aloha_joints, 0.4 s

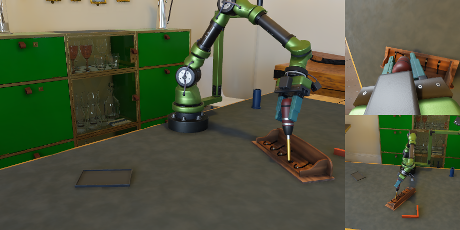R joints -26 26 -20 99 -45 65 109, 450 -33 149, 13 -50 -86, -96 16 -24, 39. Camera 920 -933 443, -71 65 -29, 68 74 0
[-0.453, 0.452, -0.349, 1.733, -0.785, 1.134, 1.896, 0.41]

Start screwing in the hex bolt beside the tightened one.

[-0.673, 0.377, -0.438, 1.982, -1.024, 0.974, 2.390, 0.30]
